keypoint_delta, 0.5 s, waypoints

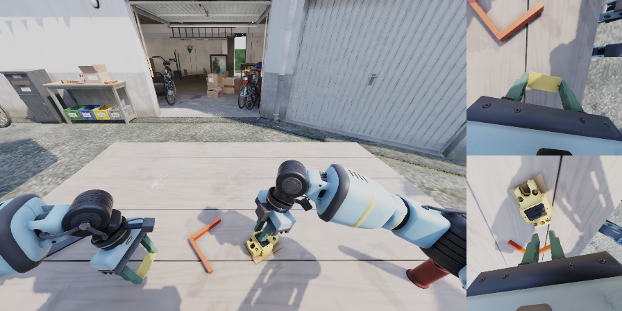R 82 450 258, -27 96 -9, 33 0 -95, 20. L -236 472 183, 27 96 -8, -13 -5 -99, 60. Base. Camera 564, 0 56 83, 100 0 0

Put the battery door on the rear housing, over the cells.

R530500461385412531358412518 L520490530627407486577464458 B500500500
